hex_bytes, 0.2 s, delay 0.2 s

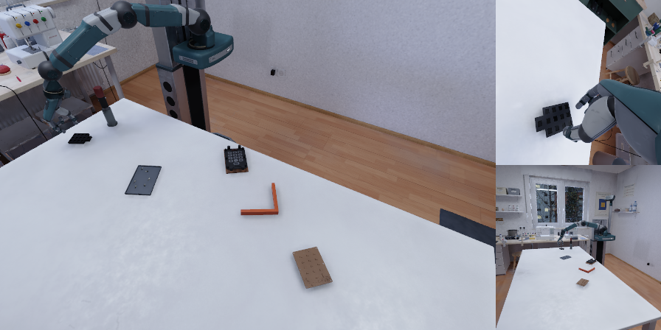R -760 706 917, 26 95 20, -73 33 -59, 27, tips 15 18 124, 15 76 125, 6 44 74. Base. Camera 780, 1 71 70, 100 -2 0

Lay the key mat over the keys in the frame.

800800800800800800B6C80080080080080080080080080080D800800
